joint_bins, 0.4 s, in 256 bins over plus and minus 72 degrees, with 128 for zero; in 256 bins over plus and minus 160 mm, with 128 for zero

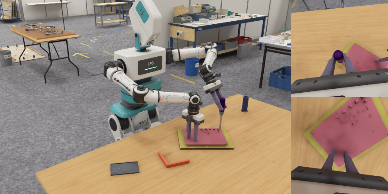R joints 76 4 -85 59 -104 86 -40, 538 -10 38, 0 0 -100, 100 9 0, 36. L joints 105 48 -109 111 -118 67 -104, 571 223 178, 56 5 -82, 9 -100 0, 32. Torso joints 334. Base. Camera 1537 -1152 925, -72 57 -38, 63 78 -2

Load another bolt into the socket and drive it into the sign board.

128 128 128 128 128 128 128 71 129 128 129 128 130 129 127 1 128 128 128 128
